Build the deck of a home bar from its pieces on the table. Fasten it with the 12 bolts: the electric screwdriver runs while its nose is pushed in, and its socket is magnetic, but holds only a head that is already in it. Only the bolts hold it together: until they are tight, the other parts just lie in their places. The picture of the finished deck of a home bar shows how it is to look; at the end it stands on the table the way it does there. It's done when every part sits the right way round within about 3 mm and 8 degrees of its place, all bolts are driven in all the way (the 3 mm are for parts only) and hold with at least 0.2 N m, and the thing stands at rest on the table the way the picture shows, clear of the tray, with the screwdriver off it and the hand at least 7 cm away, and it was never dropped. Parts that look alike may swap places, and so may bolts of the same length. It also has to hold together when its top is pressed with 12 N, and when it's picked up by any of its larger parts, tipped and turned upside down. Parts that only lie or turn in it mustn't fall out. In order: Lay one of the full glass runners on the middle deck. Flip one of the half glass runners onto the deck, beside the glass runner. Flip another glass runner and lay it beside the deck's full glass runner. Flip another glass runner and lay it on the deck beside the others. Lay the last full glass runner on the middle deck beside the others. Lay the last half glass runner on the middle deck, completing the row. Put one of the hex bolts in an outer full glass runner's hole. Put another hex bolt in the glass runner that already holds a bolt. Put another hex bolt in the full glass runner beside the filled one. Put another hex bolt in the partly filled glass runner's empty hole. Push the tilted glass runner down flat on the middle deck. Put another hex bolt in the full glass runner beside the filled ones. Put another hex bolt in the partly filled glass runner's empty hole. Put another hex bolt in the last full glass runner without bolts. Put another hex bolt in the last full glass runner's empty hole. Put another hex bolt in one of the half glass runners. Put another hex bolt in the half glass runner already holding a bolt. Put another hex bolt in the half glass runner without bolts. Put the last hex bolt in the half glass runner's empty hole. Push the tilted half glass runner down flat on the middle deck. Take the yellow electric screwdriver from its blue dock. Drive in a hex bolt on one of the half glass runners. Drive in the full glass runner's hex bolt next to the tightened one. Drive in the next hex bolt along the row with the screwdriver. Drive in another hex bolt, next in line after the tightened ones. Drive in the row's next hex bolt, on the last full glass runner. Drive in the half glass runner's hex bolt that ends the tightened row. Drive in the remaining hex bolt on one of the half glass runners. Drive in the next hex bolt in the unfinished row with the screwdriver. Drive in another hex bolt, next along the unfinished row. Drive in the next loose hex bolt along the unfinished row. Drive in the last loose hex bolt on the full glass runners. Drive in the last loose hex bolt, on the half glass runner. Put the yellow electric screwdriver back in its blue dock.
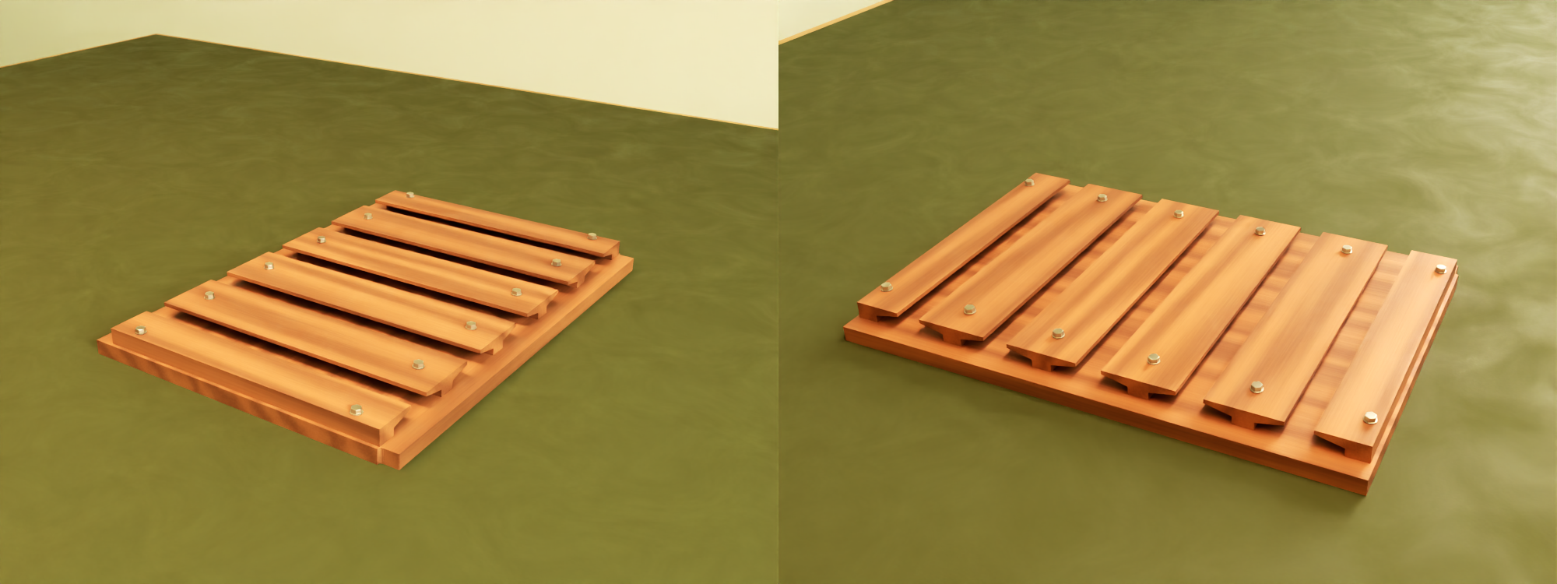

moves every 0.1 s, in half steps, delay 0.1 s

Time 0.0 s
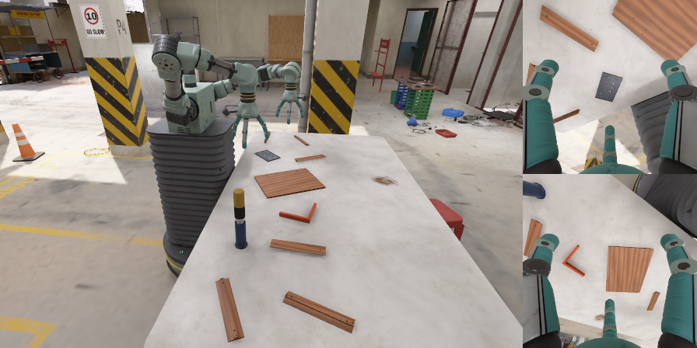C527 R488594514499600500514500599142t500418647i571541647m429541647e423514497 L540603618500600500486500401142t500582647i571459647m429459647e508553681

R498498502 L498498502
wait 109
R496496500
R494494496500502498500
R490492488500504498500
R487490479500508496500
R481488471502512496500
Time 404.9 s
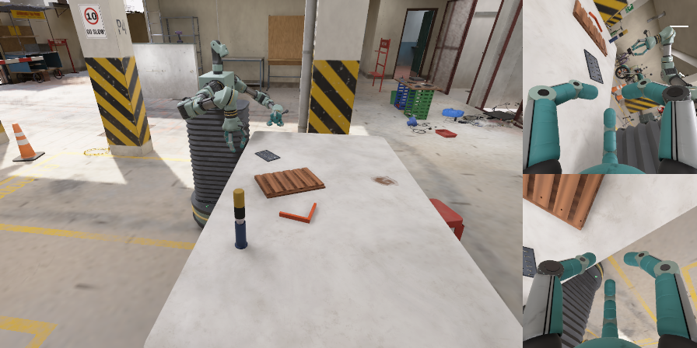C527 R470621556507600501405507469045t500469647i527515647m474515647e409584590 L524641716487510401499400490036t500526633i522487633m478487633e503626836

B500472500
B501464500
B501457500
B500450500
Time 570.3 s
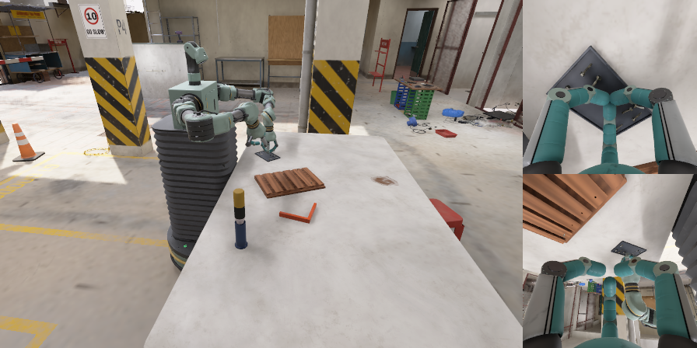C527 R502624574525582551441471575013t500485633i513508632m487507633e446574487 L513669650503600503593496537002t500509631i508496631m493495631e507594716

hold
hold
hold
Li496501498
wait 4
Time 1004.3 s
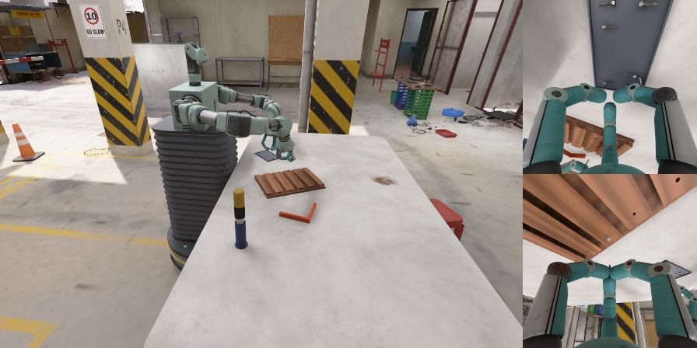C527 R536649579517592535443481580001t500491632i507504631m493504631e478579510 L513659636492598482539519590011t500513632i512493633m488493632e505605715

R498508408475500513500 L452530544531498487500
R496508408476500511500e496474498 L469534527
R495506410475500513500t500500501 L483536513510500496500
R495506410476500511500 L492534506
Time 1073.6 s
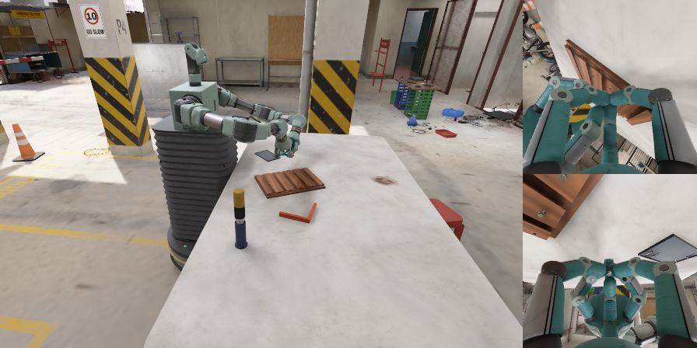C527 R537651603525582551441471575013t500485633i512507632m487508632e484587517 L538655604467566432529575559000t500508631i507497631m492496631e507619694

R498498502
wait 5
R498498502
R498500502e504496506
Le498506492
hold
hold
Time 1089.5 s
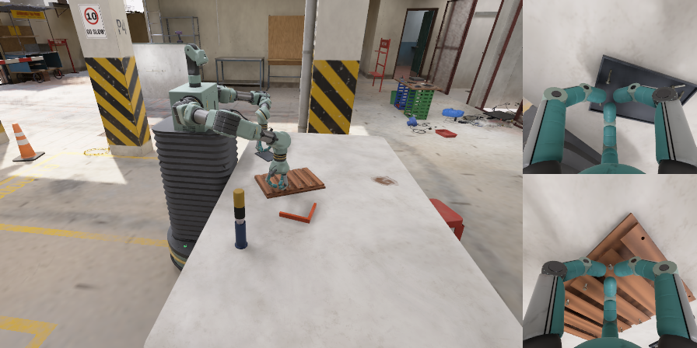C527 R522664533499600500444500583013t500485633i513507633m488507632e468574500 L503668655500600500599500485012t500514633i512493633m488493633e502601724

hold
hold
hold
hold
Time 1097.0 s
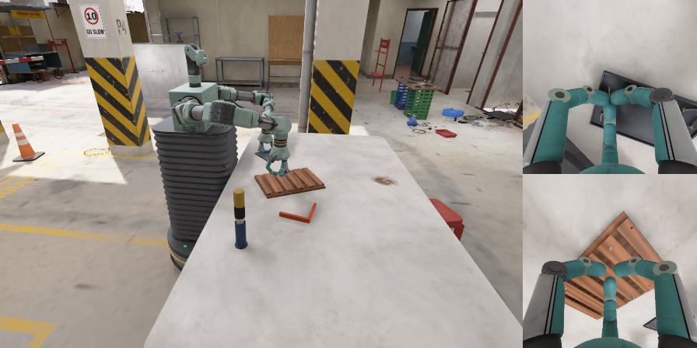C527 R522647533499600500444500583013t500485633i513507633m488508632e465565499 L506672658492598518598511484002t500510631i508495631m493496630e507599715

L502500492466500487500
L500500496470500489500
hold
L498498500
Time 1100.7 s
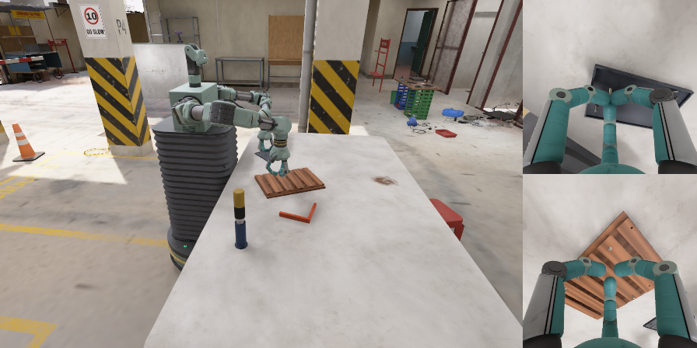C527 R522647533499600500444500583013t500485633i513507633m488508632e465565499 L507669655500600500599500483002t500509631i508496631m493496631e501600725

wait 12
L506494504
L516488511500496500500
L535482521500490500500
L557480532500480500500
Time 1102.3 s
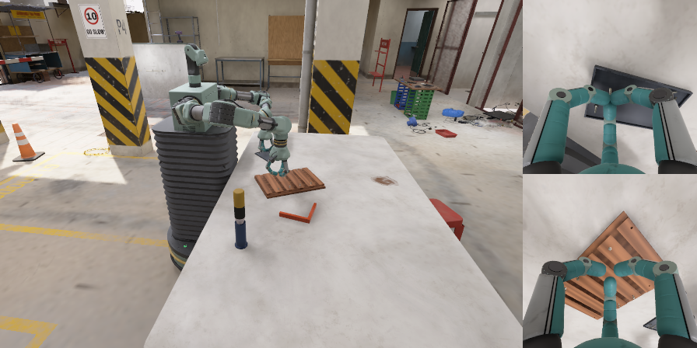C527 R522647533499600500444500583013t500485633i513507633m488508632e465565499 L507669656500600500599500483002t500509631i508496631m493496631e501600725

L578484545500472500500
L590492553500466500500
L586504551500466498500
L570516545500470498500
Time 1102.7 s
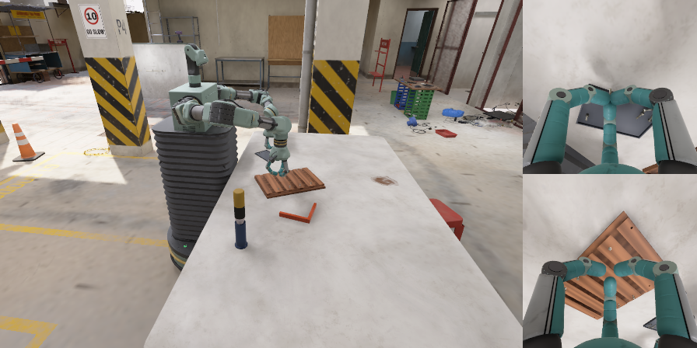C527 R522647533499600500444500583013t500485633i513507633m488508632e465565499 L518667661500600500600500495002t500509631i508496631m493496631e500598728

L547524530500480498500
L525528517i497501498
L510524508
L502518502
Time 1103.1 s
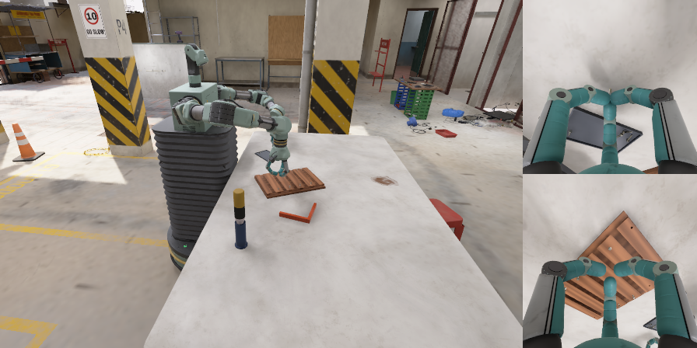C527 R522647533499600500444500583013t500485633i513507633m488508632e465565499 L527670667500600499600500508002t500509631i508496631m493496631e498599730

Lt500499499i499501499m501501499
L498504500t500501500i501500500m499500500
L498500500t500502500i502499500m498499500
L498496500t500503500i503498500m497498500
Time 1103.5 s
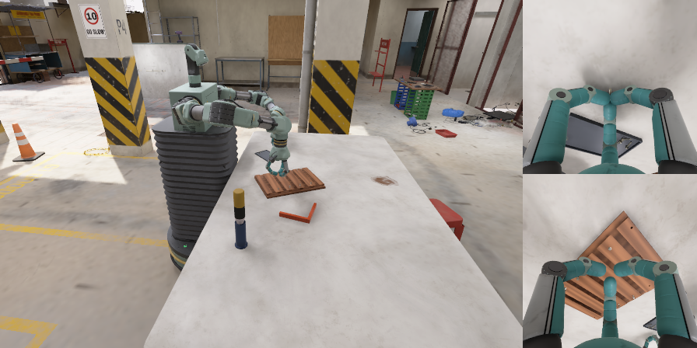C527 R522647533499600500444500583013t500485633i513507633m488508632e465565499 L527672667500600500600500509002t500509631i508496631m493496631e498600730

L498492500t500503501i503498501m497498501
L498488500500496500500m497498501
L500488498502480498500t500502501i502499501m498499502
L504486494504458496500
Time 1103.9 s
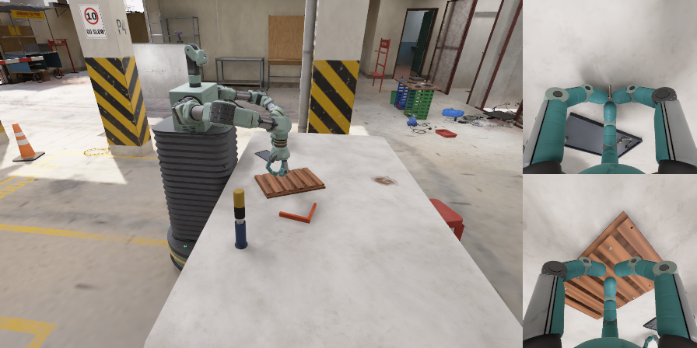C527 R522647533499600500444500583013t500485633i513507633m488508632e465565499 L527672667500600500600500509009t500513632i511494632m490494631e498600730

L510488490506428492500m499499501
L515490487508402488500
L517492483509384486500
L519494483511378484500
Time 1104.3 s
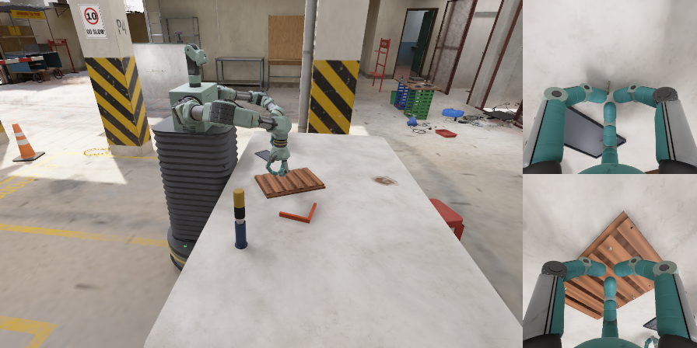C527 R522647533499600500444500583013t500485633i513507633m488508632e465565499 L529670666503600503593496538012t500514632i512493632m488493633e499601728

L517494483509390486500
L515496487506410488500
L508496492504440492500
L502498496502466496500
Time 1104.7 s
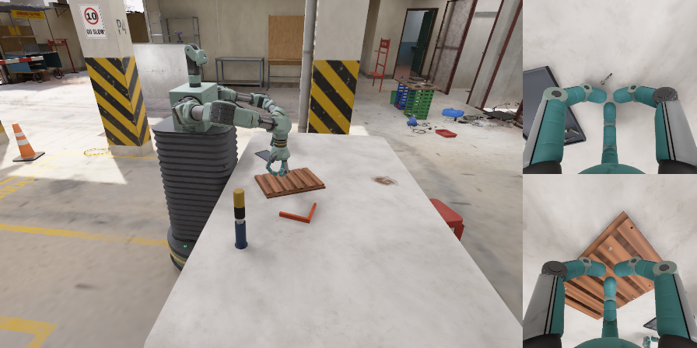C527 R522647533499600500444500583013t500485633i513507633m488508632e465565499 L532670663506599510556488582012t500514632i512493632m488493633e502604722

hold
hold
hold
hold
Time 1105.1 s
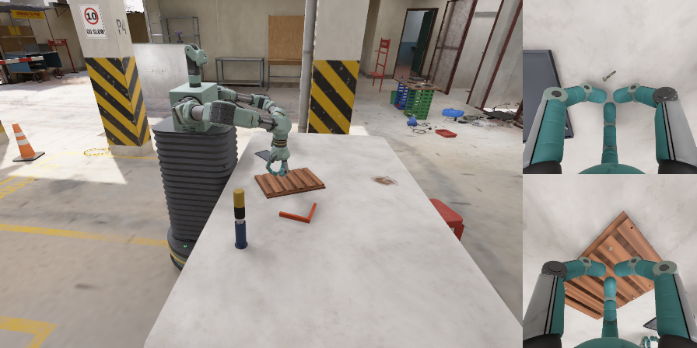C527 R522647533499600500444500583013t500485633i513507633m488508632e465565499 L532670663506599512543487589012t500514632i512493632m488493633e503605721

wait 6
L495496514500498500500
L491498530500494498500
L484498545500490498500
L482502553500490500500
L482506545500492500500
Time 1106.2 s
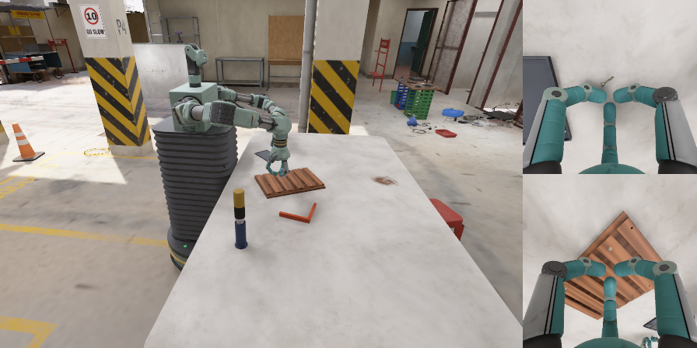C527 R522647533499600500444500583013t500485633i513507633m488508632e465565499 L531670666506599512541486590012t500514632i512493632m488493633e501605723

L489512530
L493514514
L498512504
L498508502
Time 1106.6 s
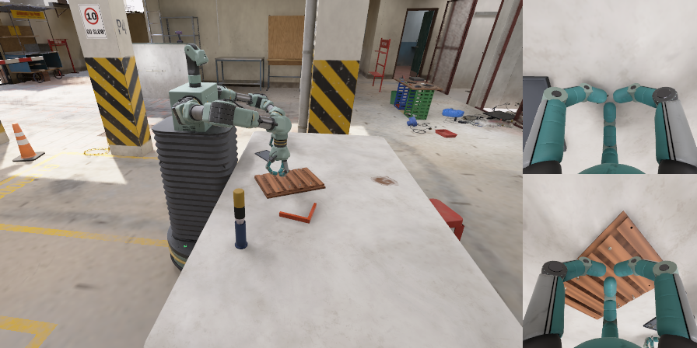C527 R522647533499600500444500583013t500485633i513507633m488508632e465565499 L530671671506599512538486592012t500514632i512493632m488493633e498606728

hold
L496502500
Lt500498500i499500500m501501500
L496500500500498500500t500498499i498501499m502501499
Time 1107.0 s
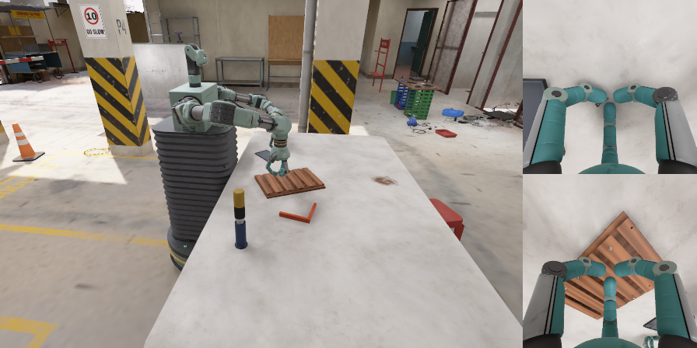C527 R522647533499600500444500583013t500485633i513507633m488508632e465565499 L530673672506599513537486592012t500514632i512493632m488493632e498606728

L498500500500496500500t500496498i495502497m505503497
L498500502t500496497i494503496m506503496
L498500502500500500500i495503497m505503497
Lt500497499
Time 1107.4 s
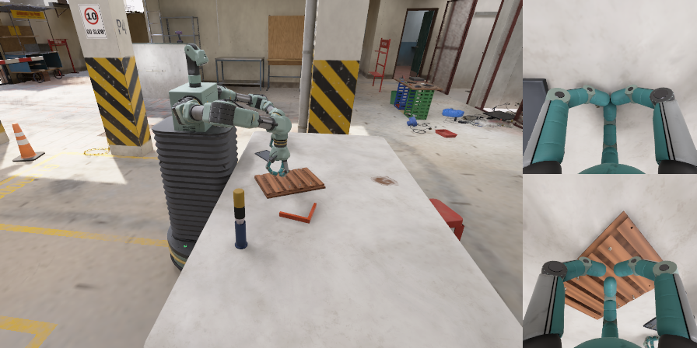C527 R522647533499600500444500583013t500485633i513507633m488508632e465565499 L529673672505599513536486592002t500510630i507496630m493496630e498607728

L498498500500500500500t500500501i499500500m501500500
L498498500500498500500t500500501i499500500
Lt500499500i498501500m502500500
hold
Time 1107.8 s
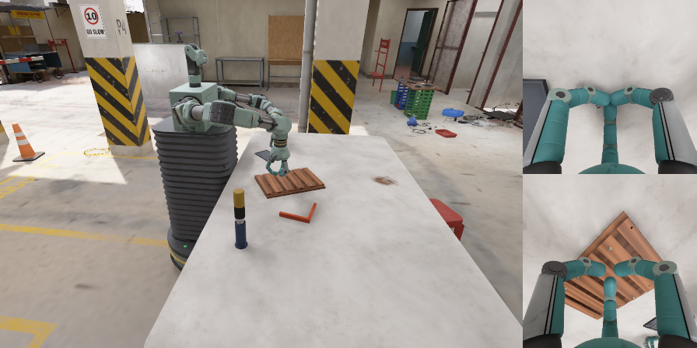C527 R522647533499600500444500583013t500485633i513507633m488508632e465565499 L529673672505599513536486592002t500509631i507496630m493496630e498607728

hold
Lm503501499
hold
Lt500498500i497501499
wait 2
Lt500498499
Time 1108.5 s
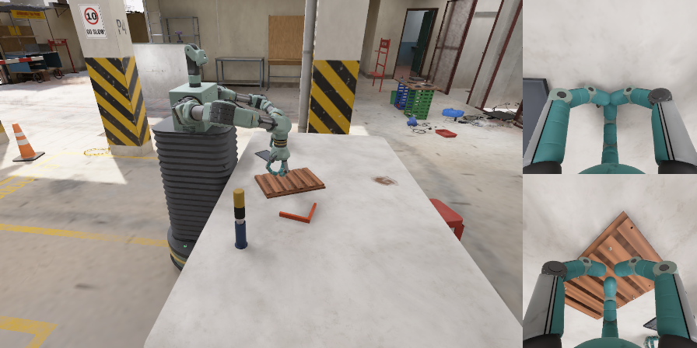C527 R522647533499600500444500583013t500485633i513507633m488508632e465565499 L529673672505599513536486592000t500508631i507496631m493496631e498607728

Li497502499
hold
Li497502498m504501498
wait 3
L498496502
R500496506 L498488500
R501492514502500498500 L500474500
R505486532508500496500 L500456492498500500500t500498499
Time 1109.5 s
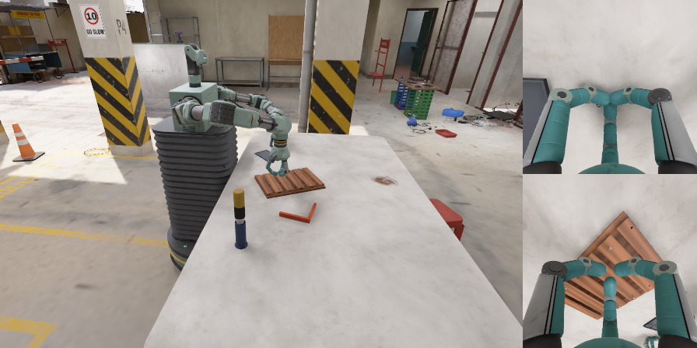C527 R522647534499600500444500583013t500485633i513507633m488508632e465565499 L529672672505599513536486592000t500508632i507496631m493497631e498607728

R508480554512500492500 L503442480492500504500
R511474578518500491500 L504438458482502507500
R514470601525500487500 L507444430471502513500
R520466615529500485500e523506517 L510456404461504517500
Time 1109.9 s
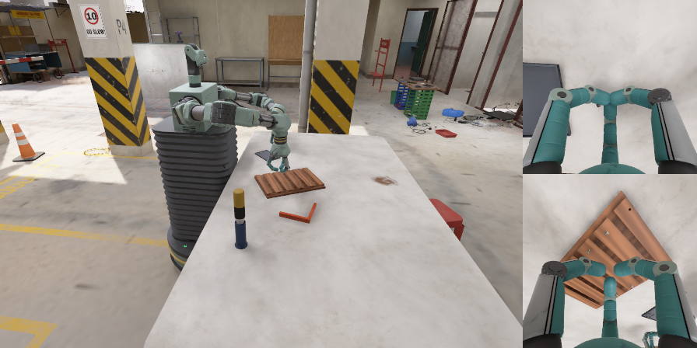C527 R524645542503600506444496583013t500485633i513507633m488508632e466565500 L530665668503600508536492593000t500508632i507496631m493497631e499604728

R523462623531500485500 L512468384453504520500i496502498
R525458627531500485500 L515476372449504522500
R525458629533500485500 L517480365445504524500
R525458631533500485500 L517480363443504524500m504502498
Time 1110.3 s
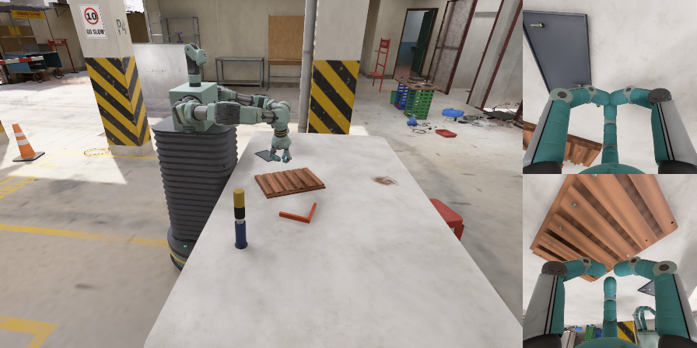C527 R529639563511597523444487582013t500485633i513507633m488508632e470566504 L532660647491598481538521590000t500508632i507496631m493496631e502608719

R525460629533502485500 L517480363443504524500
R523460627533500485500 L515482362443504524500
R519462625531500485500 L517484365443504522500
R517468621531500485500 L515486368445504522500
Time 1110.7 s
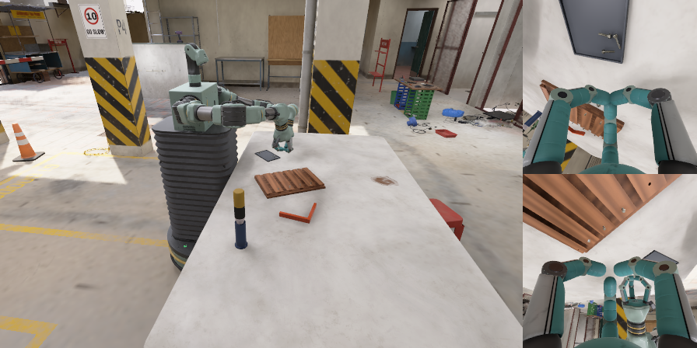C527 R532634580518591537443479579013t500485633i513507633m488508632e474568507 L534657628479588458536547581000t500508632i507497632m493497632e504614711

R518482613527500487500e539524539 L517486379449504520500
R520498599522500489500 L514486396457504516500
R519514581516500491500 L511488420467502513500
R516524561 L506490446478500509500
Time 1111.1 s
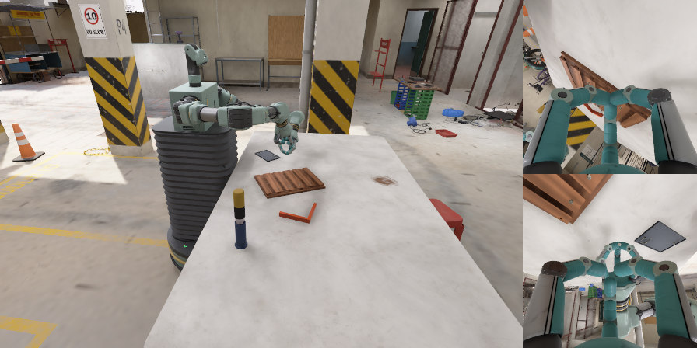C527 R536631597524584548441473576013t500485633i513507633m488508632e480572512 L537655610469572438531569565000t500508632i507497632m493497632e505621697

R510524542 L501494470
R507520526 L499496486494500502500
R503510514
hold
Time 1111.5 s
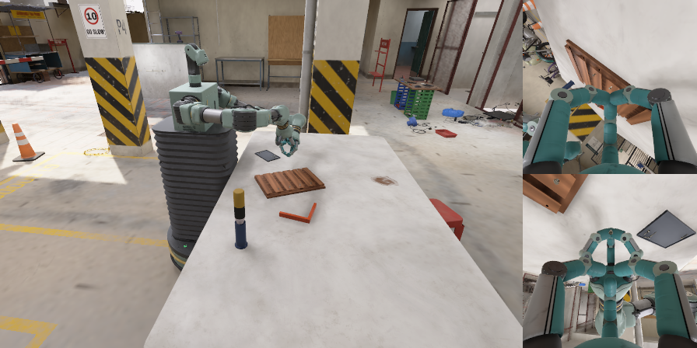C527 R538635604525582551441472575013t500485633i513507633m488508632e483575517 L538654604467566433529575560000t500508632i507497632m493497632e506623692

hold
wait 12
R494508496
R490520492
R485540485
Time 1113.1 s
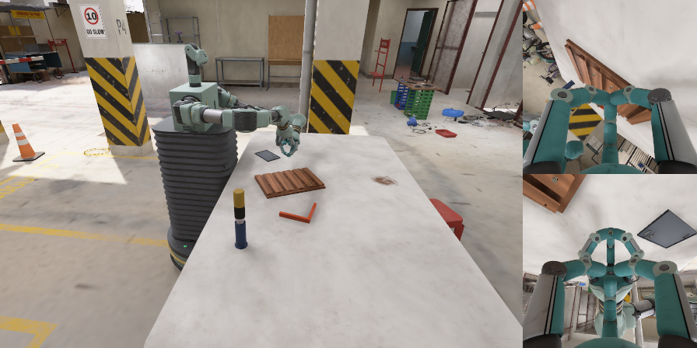C527 R538635604525582551441472575013t500485633i513507633m488508632e484576517 L538654604467566433529575559000t500508632i507497632m493497632e506623692

R485554479
R487560483
R492560492
R498550504
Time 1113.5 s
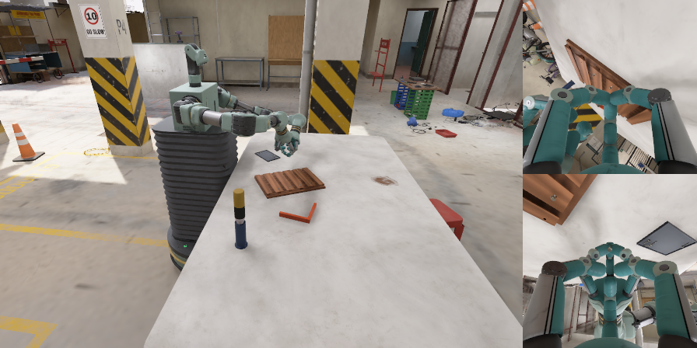C527 R537643602525582551441471575013t500485633i513507633m488508632e482580515 L538654604467566433529575559000t500508632i507497632m493497632e506623692

R502540512
R501528514
R502520512
hold
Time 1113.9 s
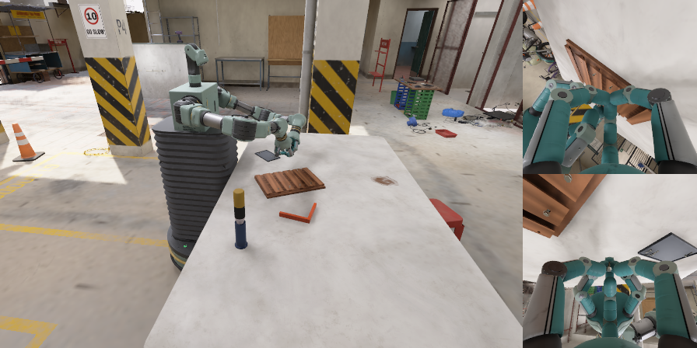C527 R537650603525582551441471575013t500485633i513507633m488508632e483586516 L538654604467566433529575559000t500508632i507497632m493497632e506623692

hold
hold
hold
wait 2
R498498502
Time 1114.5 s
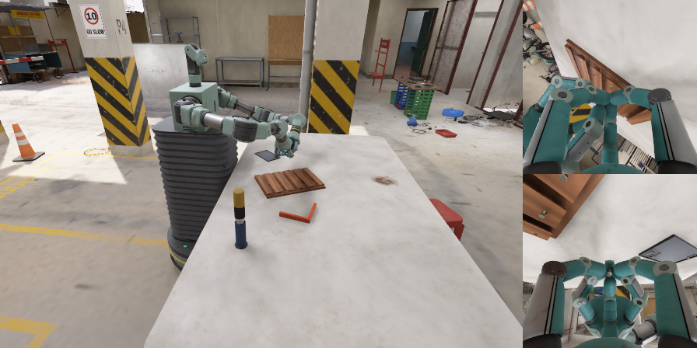C527 R537652603525582551441472575013t500485633i513507633m488508632e484586517 L538654604467566433529575559000t500508632i507497632m493497632e506623692

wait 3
R498498502t500499500
hold
R500500504
Ri500501500
Rm499500501
hold
hold
L496498500
Rt500500499
hold
Rt500503500i497500500m502499500
Rt500502499i497499498m502499498
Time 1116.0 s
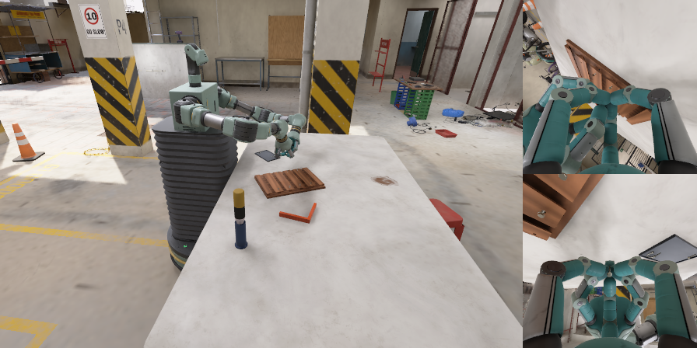C527 R537652604525582551441472575014t500484632i514507633m487507633e484586517 L538654604467566432529575559000t500508632i507497631m493497632e506623692

Rt500504498i494497496m505497496
Rt500506496i491495494m509495494
Ri492496495
Rt500504498
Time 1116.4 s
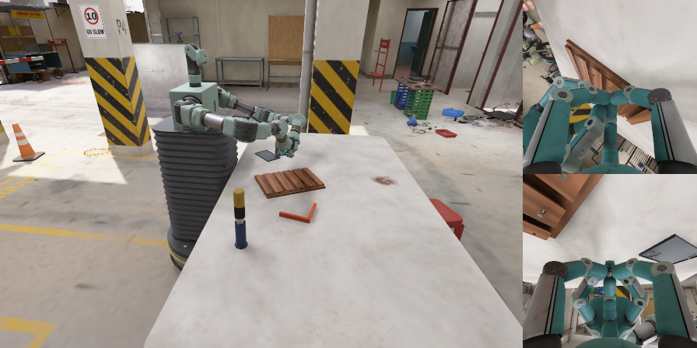C527 R538652604525582551441472575002t500489630i508504629m493504629e484586517 L537654604467566432529575559000t500508632i507497632m493497632e506623692

Rt500502500i496499499m504498499
Rm503498499
Rt500500501i499501501m501500500
hold
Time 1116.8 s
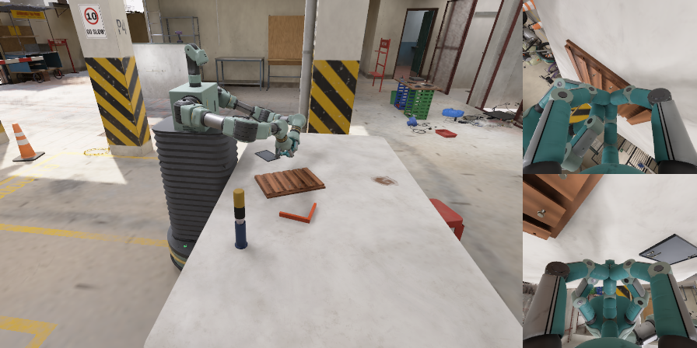C527 R538652604525582551441472575001t500490630i507503629m493504630e484586517 L537654604467566433529575559000t500508632i507497632m493497632e506623692

hold
Rm501499499
Ri500499500
hold
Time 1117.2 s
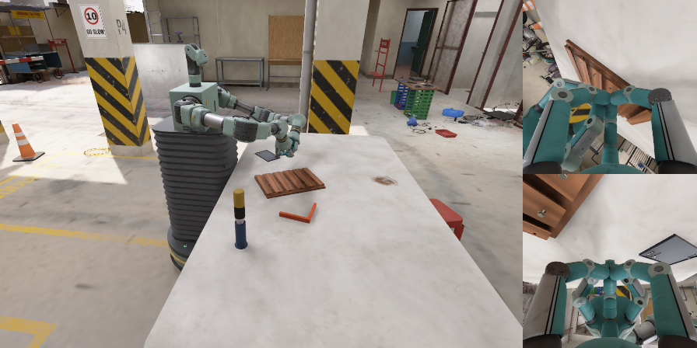C527 R538652604525582551441472575001t500490630i507504630m493504630e484586517 L537654604467566433529575559000t500508632i507497632m493497632e506623692

Ri499499500m502499499
hold
hold
Rt500501501
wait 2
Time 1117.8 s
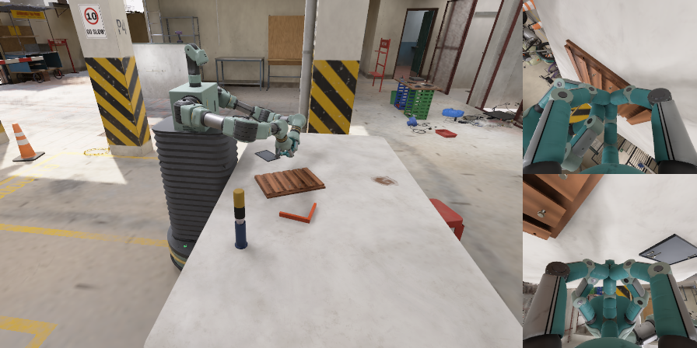C527 R538652604525582551441472575001t500490631i507504630m493504630e484586517 L537655604467566433529575560000t500508632i507497632m493497632e506623692

Rm501499499
Rt500499500i500500499m500500499
Rt500498500i502501500m498501500
Rt500497500m498501500
hold
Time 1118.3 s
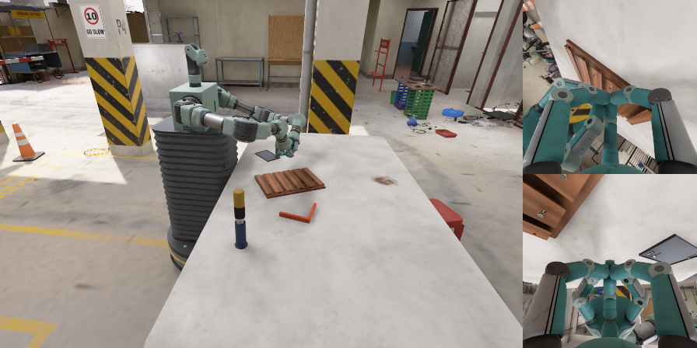C527 R537652604525582551441472575003t500490631i508504630m492505630e484586517 L537654604467566432529575559000t500508632i507497632m493497632e506623692

Rt500498500
R498496500i501501500
R496494500t500498502i503502503m498501502
Rt500500501i501501501m500500501
Rt500502500i497499499m503499499
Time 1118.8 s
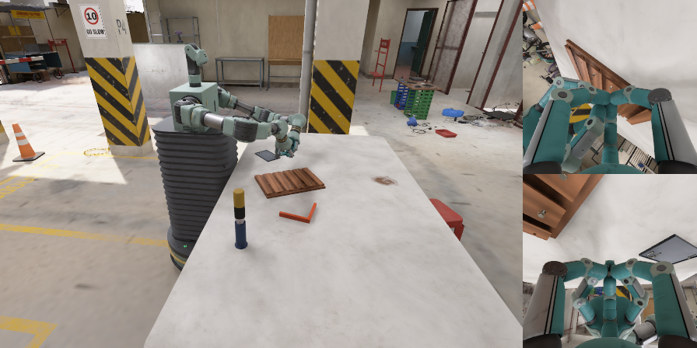C527 R537652604525582551441472575007t500487631i510505631m490505631e484586517 L537654604467566432529575559000t500508632i507497632m493497632e506623692

Rt500505498i493497496m506496496
Rt500503498i495498497m504498497
Rt500503499i496498498m504498498
Ri496498498
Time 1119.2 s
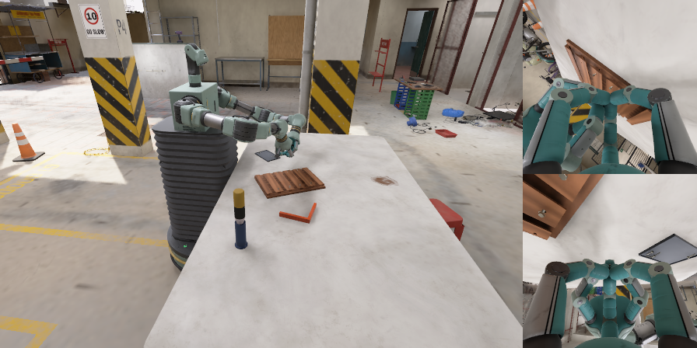C527 R537651604525582551441472575002t500490630i507504630m493504630e484586517 L537654604467566433529575559000t500508632i507497632m493497632e506623692

Rt500503499
Ri495497497m505497497
Rt500501500i497499499m502499499
hold
